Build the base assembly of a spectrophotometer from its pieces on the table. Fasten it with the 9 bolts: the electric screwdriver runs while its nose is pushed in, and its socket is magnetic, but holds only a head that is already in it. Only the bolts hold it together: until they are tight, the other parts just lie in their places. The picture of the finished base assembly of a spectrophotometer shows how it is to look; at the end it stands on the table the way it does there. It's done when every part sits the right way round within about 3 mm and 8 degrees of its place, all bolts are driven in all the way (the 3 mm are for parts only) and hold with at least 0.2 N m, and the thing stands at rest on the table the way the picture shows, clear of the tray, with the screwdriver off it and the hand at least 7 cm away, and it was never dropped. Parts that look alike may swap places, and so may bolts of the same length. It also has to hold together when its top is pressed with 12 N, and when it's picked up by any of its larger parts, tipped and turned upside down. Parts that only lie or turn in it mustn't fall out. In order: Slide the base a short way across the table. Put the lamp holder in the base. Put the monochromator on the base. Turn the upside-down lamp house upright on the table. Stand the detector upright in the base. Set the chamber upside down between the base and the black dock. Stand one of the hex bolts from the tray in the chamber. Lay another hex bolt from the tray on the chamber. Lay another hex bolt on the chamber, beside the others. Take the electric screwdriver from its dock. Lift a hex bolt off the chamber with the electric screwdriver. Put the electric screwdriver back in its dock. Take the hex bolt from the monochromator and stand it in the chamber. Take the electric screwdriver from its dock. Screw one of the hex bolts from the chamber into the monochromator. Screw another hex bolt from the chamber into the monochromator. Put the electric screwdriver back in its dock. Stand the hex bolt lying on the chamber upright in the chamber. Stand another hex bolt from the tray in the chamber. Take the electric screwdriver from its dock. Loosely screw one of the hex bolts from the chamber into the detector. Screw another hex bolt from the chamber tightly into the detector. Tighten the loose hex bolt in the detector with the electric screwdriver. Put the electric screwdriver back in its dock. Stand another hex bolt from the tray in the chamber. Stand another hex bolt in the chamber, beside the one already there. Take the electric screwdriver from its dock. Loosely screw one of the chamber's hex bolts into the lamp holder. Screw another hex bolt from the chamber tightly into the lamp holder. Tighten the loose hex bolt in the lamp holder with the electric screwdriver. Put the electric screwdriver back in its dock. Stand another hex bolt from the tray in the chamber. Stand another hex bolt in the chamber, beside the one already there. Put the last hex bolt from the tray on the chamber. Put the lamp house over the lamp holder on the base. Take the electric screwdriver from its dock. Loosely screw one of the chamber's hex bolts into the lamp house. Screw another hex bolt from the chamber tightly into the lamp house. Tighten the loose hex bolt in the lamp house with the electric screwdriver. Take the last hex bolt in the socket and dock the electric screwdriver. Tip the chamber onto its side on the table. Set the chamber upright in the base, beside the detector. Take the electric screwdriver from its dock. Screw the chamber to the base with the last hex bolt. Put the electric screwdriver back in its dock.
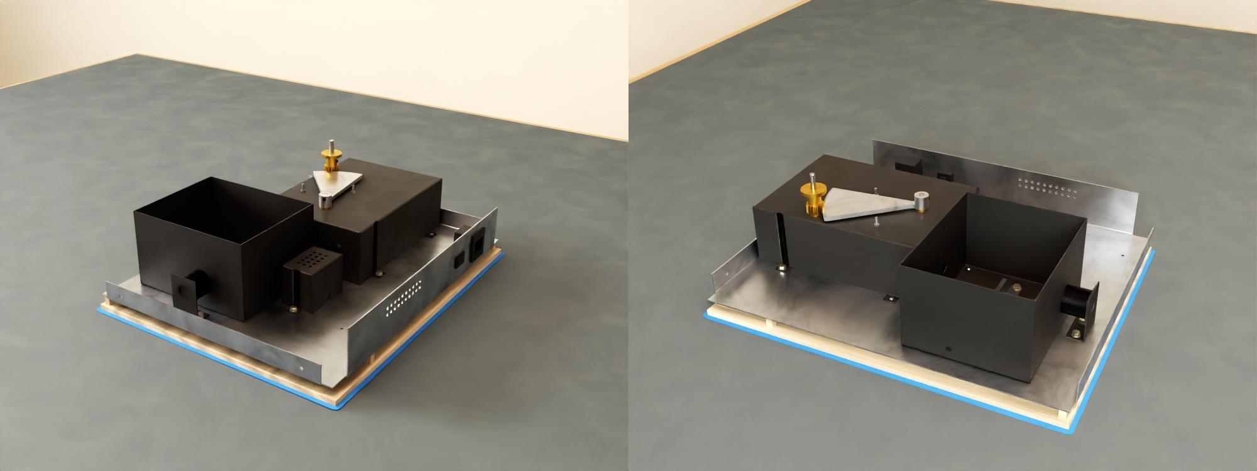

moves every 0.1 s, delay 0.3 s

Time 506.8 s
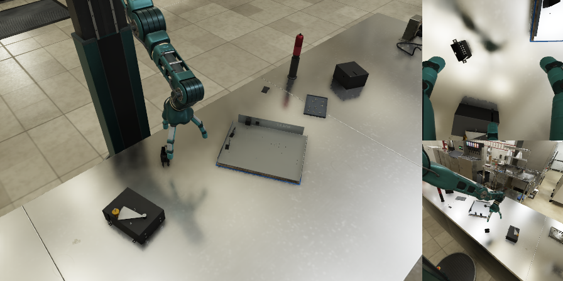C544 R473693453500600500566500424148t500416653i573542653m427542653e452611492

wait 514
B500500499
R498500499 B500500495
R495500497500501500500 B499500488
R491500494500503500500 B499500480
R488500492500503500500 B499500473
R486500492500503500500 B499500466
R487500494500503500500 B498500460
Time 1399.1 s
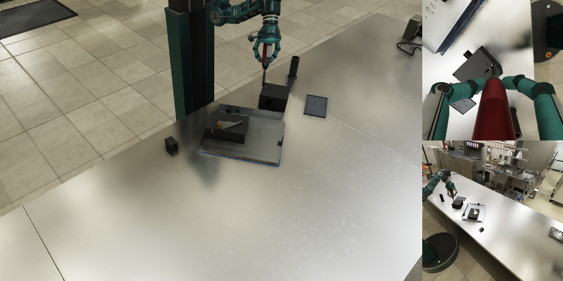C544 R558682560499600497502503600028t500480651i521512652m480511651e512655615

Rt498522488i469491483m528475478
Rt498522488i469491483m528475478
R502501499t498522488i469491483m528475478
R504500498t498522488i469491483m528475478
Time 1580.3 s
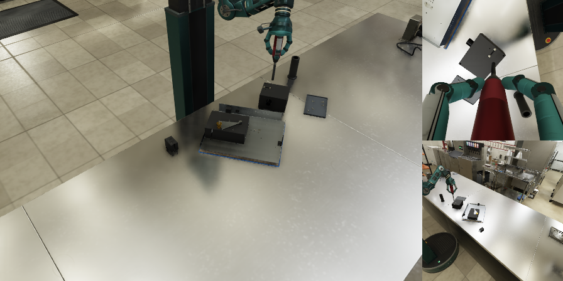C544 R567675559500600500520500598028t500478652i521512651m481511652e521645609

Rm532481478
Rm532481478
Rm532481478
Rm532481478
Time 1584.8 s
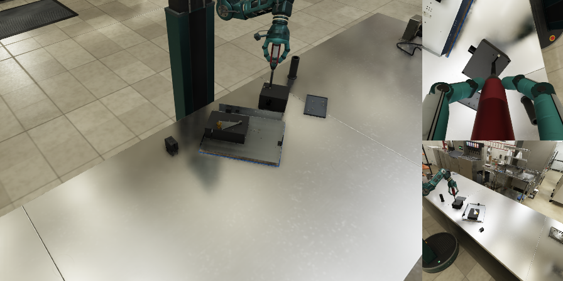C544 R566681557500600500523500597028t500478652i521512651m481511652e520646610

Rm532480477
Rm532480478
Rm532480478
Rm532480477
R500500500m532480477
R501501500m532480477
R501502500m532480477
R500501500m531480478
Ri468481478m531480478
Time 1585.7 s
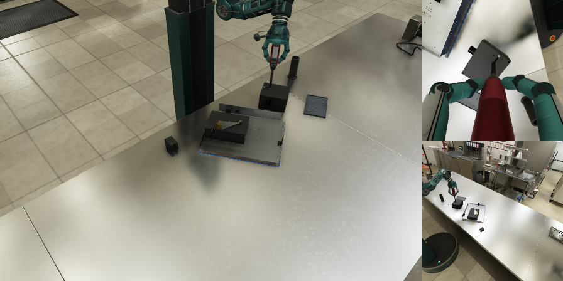C544 R566681557500600500523500597028t500478652i521512651m481511652e519646610

Rm531480478
Rm532480478
Rm532480478
Rm532480478
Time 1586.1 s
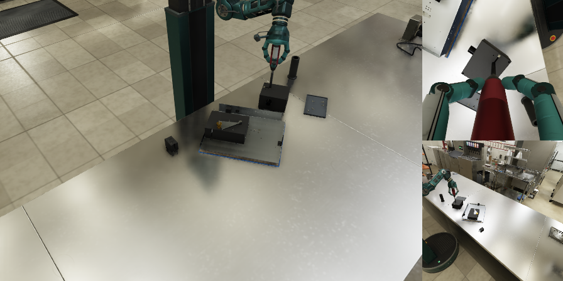C544 R566681557500600500523500597028t500478652i521512651m481511652e519646610

Rm531480478
Rm531480477
Rm531480477
Rm531480478
R501501500m531480478
R502501500m531480478
R503501499m531480478
R503501499m531480478
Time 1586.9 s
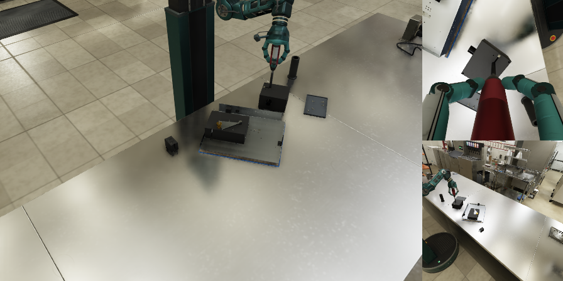C544 R566682557500600500523500597028t500478652i521512651m481511652e519646610

R504501499m531480478
R504499498m531480477
Rm531480478
Rt500526486m531480478
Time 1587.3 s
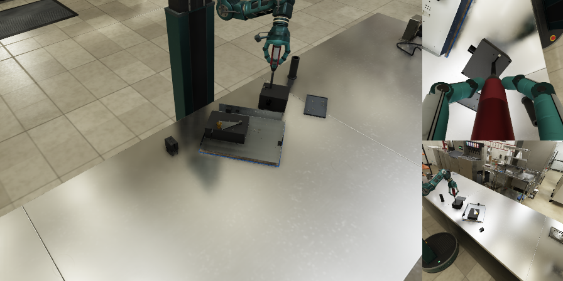C544 R567682556500600500523500597028t500478652i521512651m481511652e520646609

Rm531480478
Rm531480477
Rm531480477
Rm531480478
Rm531480478
Rm531480478
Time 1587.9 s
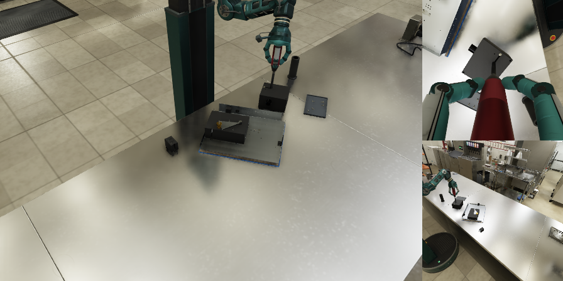C544 R568682556499600500523500597028t500478652i521512651m481511652e521645609

Rm531480477
Rm531480477
Rm531480478
Rm531480478
Ri468481478m531480478
Rm531480477
Rm531480477
Rm531480477
Ri468481478m531480478
R499497501i468481478m531480478
R498495501i468481477m531480477
R498492501i468481477m531480477
R498488499i468481477m531480477
R498486493i468481478m531480478
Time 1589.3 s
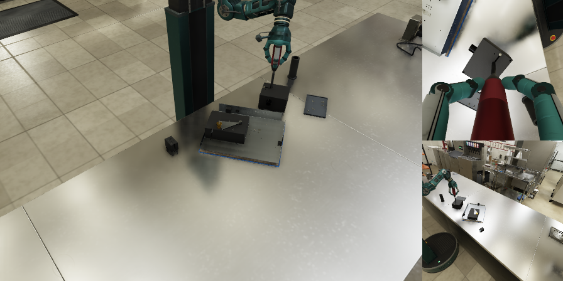C544 R568681556500600500523500597028t500478652i521512651m481511652e521646609

R498487489i468481478m531480478
R498492492i468481478m531480477
Ri468481478m531480477
Ri468481478m531479477
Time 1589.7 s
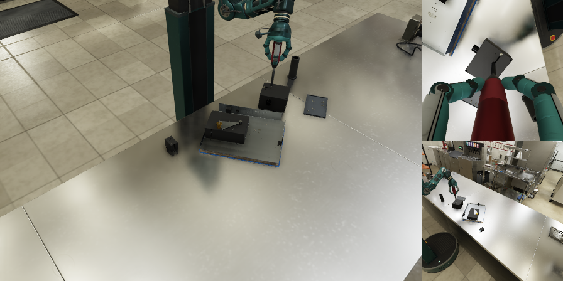C544 R567676554500600500523500597028t500478652i521512651m481511652e522645607

Ri468481477m531479477
Ri468481477m531479477
Ri468481478m531479477
Ri468481478m531479477
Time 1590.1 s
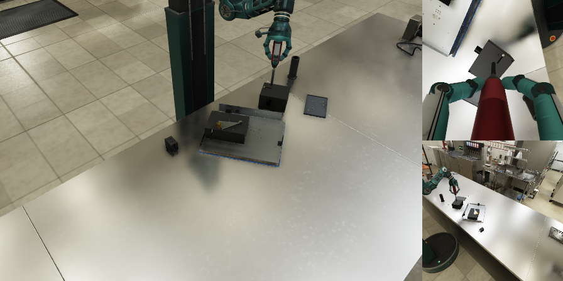C544 R567676553500600500523500597028t500478652i521512651m481511652e523645607

Ri468480478m531479477
Ri468480477m531479477
Ri468480477m531479477
Ri469480478m531479477
Ri469480478m531479477
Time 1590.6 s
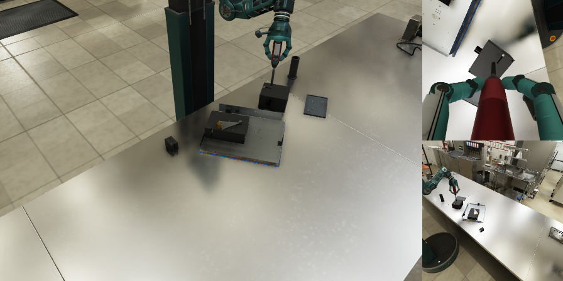C544 R567676553500600500523500597028t500478652i521512651m481511652e523645607

Ri469480478m531479477
Ri469480478m531479477
Ri469480478m531479477
Ri469480478m531479477
Ri469480478m531479477
Ri469480478m531479477
Ri469480478m531479477
Ri469480478m531479477
Ri469480478m531479477
Ri469480477m531479477
Ri469480477m531479477
Ri469480478m531479477
Ri469480478m531479477
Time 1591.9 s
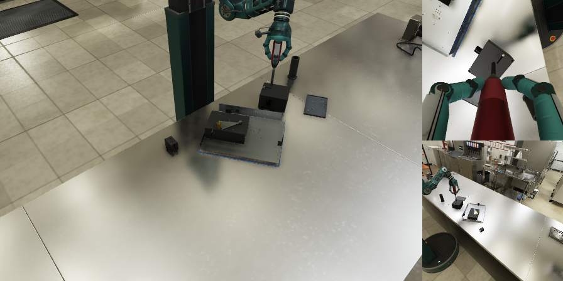C544 R567676553500600500523500597028t500478652i521512651m481511652e523645607

Ri469480478m531479477
Ri469480477m531479477
Ri469480477m531479477
Ri469480478m531479477
Ri469480478m531479477
Ri469480478m531479477
Ri469480477m531479477
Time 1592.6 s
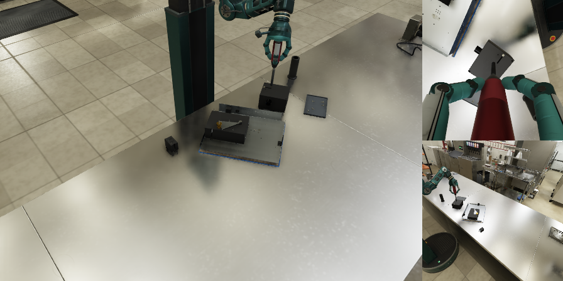C544 R567676553500600500523500597028t500478652i521512651m481511652e523645607

Ri469480477m531479477
Ri469480477m531479477
Ri469480478m531479477
Ri469480478m531479477
Ri469480477m531479477
Ri469480477m531479477
Ri469480477m531479477
Ri469480478m531479477
Ri469480478m531479477
Ri469480477m531479477
Ri469480477m531479477
Ri469480477m531479477
Ri469480477m531479477
Ri469480477m531479477
Ri469480477m531479477
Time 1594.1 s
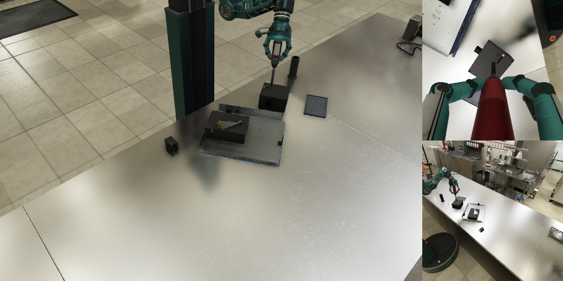C544 R567676553500600500523500597028t500478652i521512651m481511652e523645607

Ri469480477m531479477
Ri469480477m531479477
Ri469480477m531479477
Ri469480477m531479477
Ri469480477m531479477
Ri469480477m531479477
Ri469480477m531479477
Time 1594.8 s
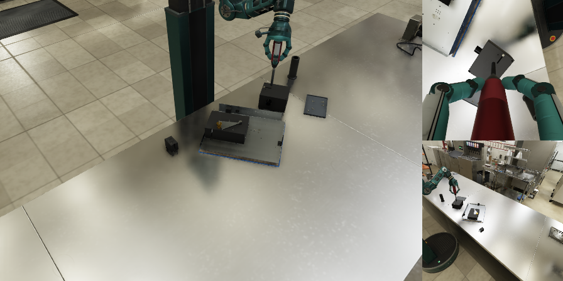C544 R567676553500600500523500597028t500478652i521512651m481511652e523645607

Ri469480477m531479477
Ri469480477m531479477
Ri469480477m531479477
Ri469480477m531479477
Ri469480477m531479477
Ri469480477m531479477
Ri469480477m531479477
Ri469480477m531479477
Ri469480477m531479477
Ri469480477m531479477
Ri469480477m531479477
Ri469480477m531479477
Ri469480477m531479477
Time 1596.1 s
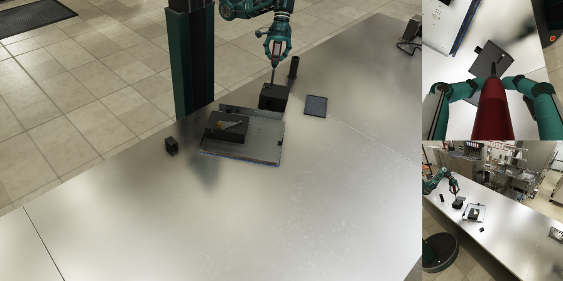C544 R567676553500600500523500597028t500478652i521512651m481511652e523645607

Ri469480477m531479477
R500498500i469480477m531479477
R500496493i469480477m531479477
R500494482500498500500i469479477m531478477
R501492470500496500500i469479477m531478477
R501491460500495500500i469479477m531478477
R501489454500495500500i469479477m531478477
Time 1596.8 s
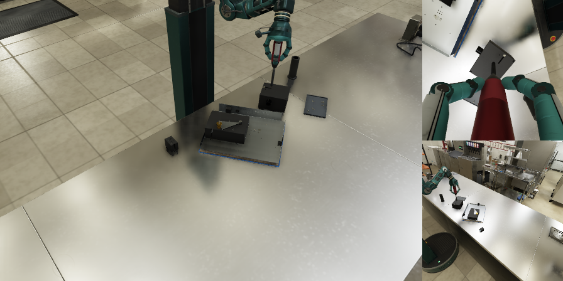C544 R567675550500600500522500598028t500478652i521512651m481511652e524644605

R501488451500494500500i469479477m531478477
R501487450499494499500i469479477m531478477
R500487449499494499500i469479477m531478477
R500487449499494500500i469479477m531478477
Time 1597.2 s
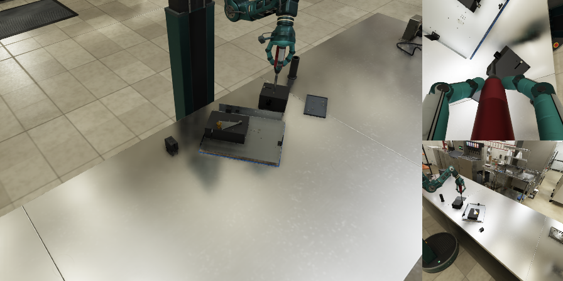C544 R567671531500600501514499599028t500478652i521512651m481511652e530640593

R501486449499494500500i469479477m531478477
R502485449499493500500i469479477m531478477
R502485449499493500500i469479477m531478477
R501487451499494499500i469479477m531478477
